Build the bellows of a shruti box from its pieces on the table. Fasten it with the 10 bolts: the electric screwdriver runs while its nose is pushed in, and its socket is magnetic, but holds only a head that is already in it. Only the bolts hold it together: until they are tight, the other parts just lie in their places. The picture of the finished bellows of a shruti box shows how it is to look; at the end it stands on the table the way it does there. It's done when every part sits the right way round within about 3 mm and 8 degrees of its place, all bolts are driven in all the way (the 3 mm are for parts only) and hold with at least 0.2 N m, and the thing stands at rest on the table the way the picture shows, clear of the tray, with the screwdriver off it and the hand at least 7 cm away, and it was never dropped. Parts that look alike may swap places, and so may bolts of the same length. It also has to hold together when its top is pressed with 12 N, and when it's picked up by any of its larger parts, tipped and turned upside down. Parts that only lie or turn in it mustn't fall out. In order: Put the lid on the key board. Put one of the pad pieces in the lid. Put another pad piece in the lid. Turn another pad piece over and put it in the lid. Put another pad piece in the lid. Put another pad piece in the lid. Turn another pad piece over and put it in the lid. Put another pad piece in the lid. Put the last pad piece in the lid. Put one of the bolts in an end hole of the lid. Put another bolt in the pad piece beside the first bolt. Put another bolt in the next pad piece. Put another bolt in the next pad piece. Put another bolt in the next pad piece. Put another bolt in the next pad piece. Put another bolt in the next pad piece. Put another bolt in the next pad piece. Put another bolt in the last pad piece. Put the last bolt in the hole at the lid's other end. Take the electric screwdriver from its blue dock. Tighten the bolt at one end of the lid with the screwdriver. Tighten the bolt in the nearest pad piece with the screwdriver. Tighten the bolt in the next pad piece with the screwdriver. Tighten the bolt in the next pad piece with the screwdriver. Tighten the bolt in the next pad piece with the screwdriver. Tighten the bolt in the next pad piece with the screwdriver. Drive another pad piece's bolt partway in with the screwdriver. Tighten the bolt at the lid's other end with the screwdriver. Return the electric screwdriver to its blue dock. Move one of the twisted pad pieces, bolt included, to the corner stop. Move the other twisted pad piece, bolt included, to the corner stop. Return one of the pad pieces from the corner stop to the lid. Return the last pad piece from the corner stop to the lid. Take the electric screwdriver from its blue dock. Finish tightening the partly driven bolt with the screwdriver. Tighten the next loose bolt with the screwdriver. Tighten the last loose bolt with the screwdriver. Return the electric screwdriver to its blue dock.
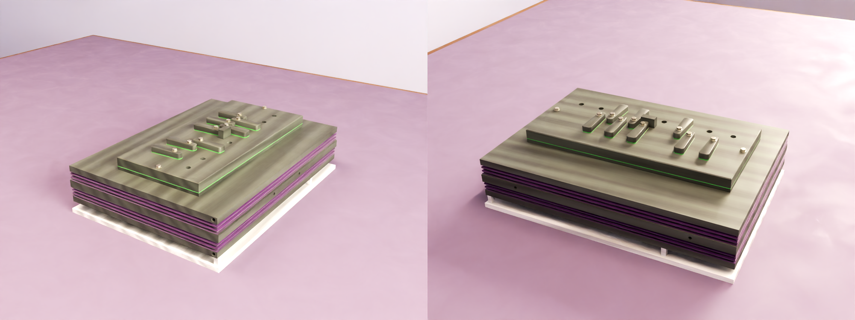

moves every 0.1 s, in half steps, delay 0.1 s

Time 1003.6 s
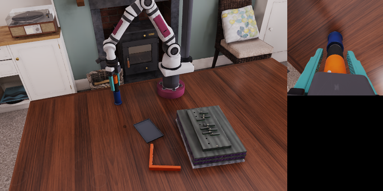C536 R452689523500600500457500410047

R500506500
R500504498
R500502498500500500496
R500500500
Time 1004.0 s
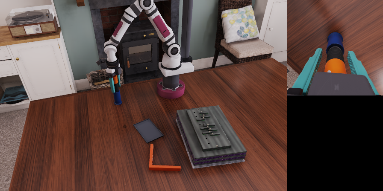C536 R452690522500600500457500410047

R500500500500500500460
R500500500500500500460
R500500500500500500468
hold
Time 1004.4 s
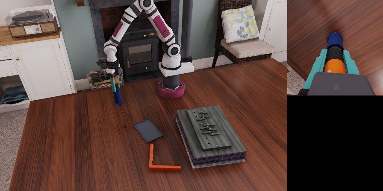C536 R453690523500600501457500410030

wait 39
R500496500
R498490500
R498476500
R498462498
R500450500
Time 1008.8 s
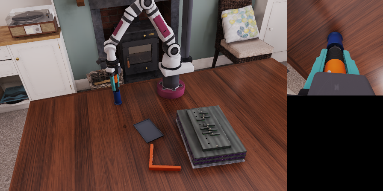C536 R452686523500600500457500410030

R500440502
R500436502
R500438498
R503440493
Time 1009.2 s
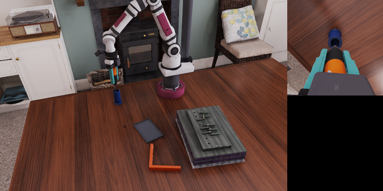C536 R452672523499600500457500410030

R510442488500498498500
R521448477
R533454463500498500500
R545460449500496500500
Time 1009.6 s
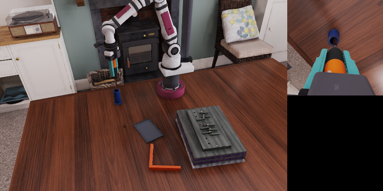C536 R456661519500600500458500409030

R559468434500496498500
R568472429500496498500
R572474428498494498500
R575476434498494498500
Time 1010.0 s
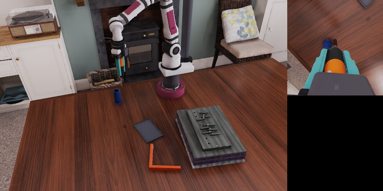C536 R471653503498600501461501408030

R578478439497496496500
R582482443497496496500
R586486444498494498500
R589488448500494498500
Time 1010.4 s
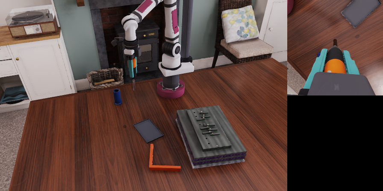C536 R486650492498600501464500407030

R591490449499496496500
R594496451497496496500
R594502453497494496500
R596502455
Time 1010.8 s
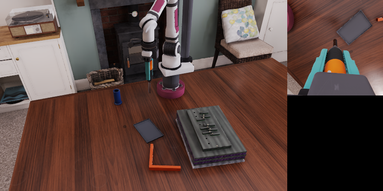C536 R506648482498600501468500405030

R598500456499496496500
R599502462500494498500
R598506469498494498500
R597510475497494496500
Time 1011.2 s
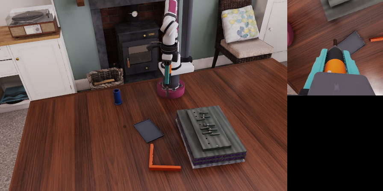C536 R527649473498600501472501404030

R598512479
R600514480499496496500
R602514480499494496500
R594516481499494496500
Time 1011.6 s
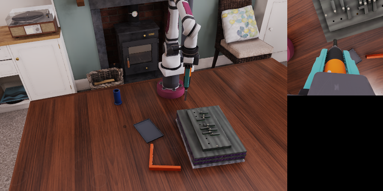C536 R548652469498600501475500403030

R579522488
R558526493500498498500
R538526494
R520522497500498498500
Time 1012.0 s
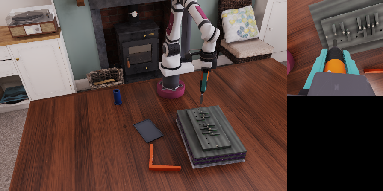C536 R563657467499600501477501403030

R508514501
R502508502
hold
hold
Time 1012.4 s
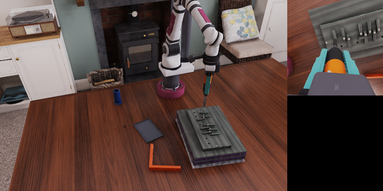C536 R565660466500600501478501402030

hold
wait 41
R498502498
R494508499
R492514499
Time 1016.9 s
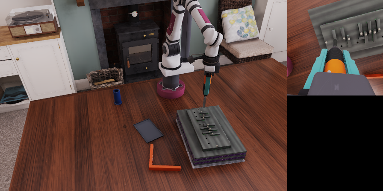C536 R564661466500600501478501402030

R491520497
R493522497
R496516501
R498510500
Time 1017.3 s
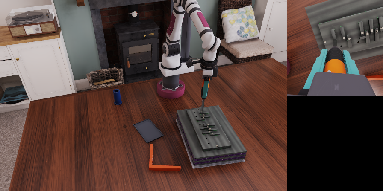C536 R563665466500600501478501402030

hold
R500502500
R502502500
R502502500
